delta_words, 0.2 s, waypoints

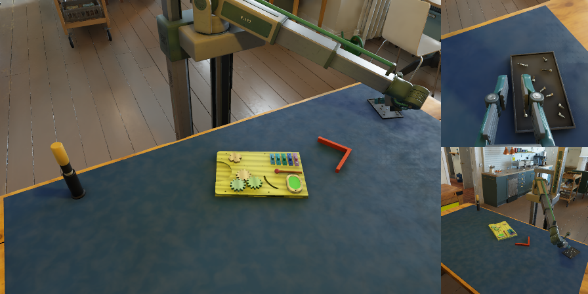R 691 817 1186, -7 61 79, 100 1 8, 20. Base. Camera 872, 0 67 74, 100 0 0

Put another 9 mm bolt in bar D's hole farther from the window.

R right 33 down 19 away 23 tipaway 6 cw 14 tipright 1 open 2 B500501500
